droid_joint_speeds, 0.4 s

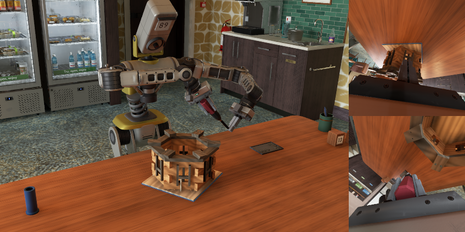R joints 102 21 -91 97 -81 56 -65, 457 84 297, 19 56 -80, -57 -61 -56, 30. L joints 67 66 -71 98 117 -69 117, 441 220 175, 2 -65 -76, 100 6 -2, 2. Torso joints 397. Base. Camera 1688 -857 827, -80 49 -34, 52 85 1

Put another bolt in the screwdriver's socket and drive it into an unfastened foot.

[0.00, 0.06, -0.03, 0.08, -0.06, -0.15, -0.32, 1.00, 0.01, -0.03, 0.00, -0.04, 0.02, -0.05, -0.02, 1.00, -0.004, 0.000, 0.000, 0.000]
